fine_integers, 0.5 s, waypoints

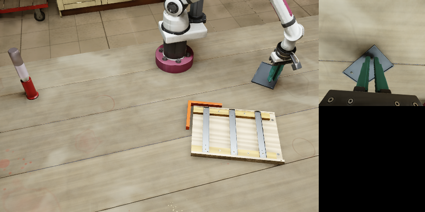R 250 347 794, -11 1 -99, -5 -100 0, 10. Camera 1045 -352 1668, -65 18 -74, 26 97 0
25015,34688,79372,-31322,720,1656,1013

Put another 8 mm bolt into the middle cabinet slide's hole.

25023,34690,77388,-31321,721,1655,1013
